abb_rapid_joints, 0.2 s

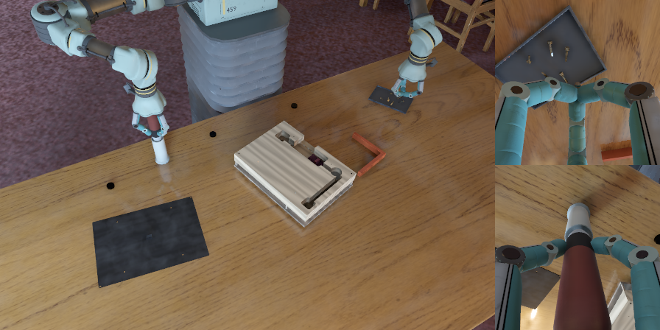R joints 107 85 -116 127 -125 97 110, 331 -412 141, 1 0 -100, 10 99 0, 26, tips 0 -21 145, 21 13 146, -15 9 143. L joints 92 63 -117 85 -108 77 26, 479 469 59, 0 0 -100, 89 45 0, 0, tips 0 7 132, 7 -4 132, -6 -5 132. Torso joints 354. Base. Camera 1208 -555 1002, -56 30 -77, 45 89 1
T_ROB_R: MoveAbsJ [106.5,84.6,-116.1,127.5,-124.5,96.8,109.5], vmax, fine, tool0;
T_ROB_R: g_MoveTo 25.9;
T_ROB_R: Set_thumb [0.0,-21.1,144.6];
T_ROB_R: Set_index [21.1,12.7,146.0];
T_ROB_R: Set_middle [-14.9,8.5,143.4];
T_ROB_L: MoveAbsJ [92.3,63.3,-116.9,85.1,-108.2,77.0,25.7], vmax, fine, tool0;
T_ROB_L: g_MoveTo 0.0;
T_ROB_L: Set_thumb [0.0,7.4,132.2];
T_ROB_L: Set_index [7.3,-4.0,132.3];
T_ROB_L: Set_middle [-6.5,-4.5,132.1];
Set_torso [353.6];
Set_base [0.0,0.0,0.0];

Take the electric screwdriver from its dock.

T_ROB_R: MoveAbsJ [108.5,85.1,-114.5,128.0,-124.3,100.5,107.8], vmax, fine, tool0;
T_ROB_R: g_MoveTo 10.9;
T_ROB_R: Set_thumb [0.0,1.0,132.3];
T_ROB_R: Set_index [-11.0,-9.1,123.0];
T_ROB_R: Set_middle [9.0,-4.1,126.4];
T_ROB_L: MoveAbsJ [94.7,65.2,-116.1,88.4,-108.0,77.9,22.7], vmax, fine, tool0;
T_ROB_L: Set_thumb [0.0,4.9,130.6];
T_ROB_L: Set_index [3.2,-1.3,129.3];
T_ROB_L: Set_middle [-3.2,-1.8,129.7];
Set_base [0.0,-0.2,0.0];
